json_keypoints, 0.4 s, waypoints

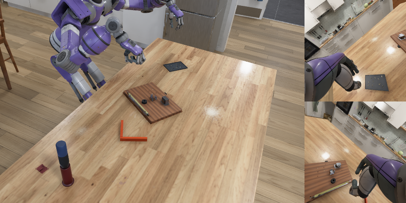R 515 -284 1037, 0 0 -100, 98 18 0, 10, tips 17 29 107, 18 65 108, 7 43 75, -10 40 66. L 509 294 1037, 0 0 -100, -99 17 0, 24, tips 15 -27 124, 24 -66 126, 6 -67 125, -10 -40 66. Base. Camera 1043 -1321 1717, -29 73 -62, 90 42 8
{"right": {"points": [514.6, -283.3, 1157.1, 500.2, -286.2, 1037.1, 529.2, -280.8, 1037.1], "thumb": [17.5, 29.4, 106.7], "index": [17.7, 64.7, 107.9], "middle": [6.7, 43.4, 74.6], "ring": [-9.8, 40.3, 66.2]}, "left": {"points": [509.5, 294.2, 1157.2, 487.5, 297.9, 1037.2, 531.2, 290.5, 1037.2], "thumb": [15.0, -27.2, 124.3], "index": [23.6, -66.2, 125.8], "middle": [6.4, -66.8, 125.5], "ring": [-10.0, -40.4, 65.9]}, "base": [0.0, 0.0, 0.000]}

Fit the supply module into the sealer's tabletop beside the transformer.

{"right": {"points": [514.3, -286.2, 1157.0, 499.7, -289.0, 1037.0, 529.1, -283.4, 1037.0], "thumb": [17.5, 29.7, 107.0], "index": [17.7, 65.1, 108.3], "middle": [6.7, 43.4, 74.8], "ring": [-9.9, 40.2, 65.6]}, "left": {"points": [508.5, 291.9, 1158.1, 486.4, 295.5, 1038.1, 530.4, 288.3, 1038.1], "thumb": [15.1, -27.7, 124.3], "ring": [-10.0, -40.5, 65.0]}, "base": [1.1, -44.3, 0.002]}
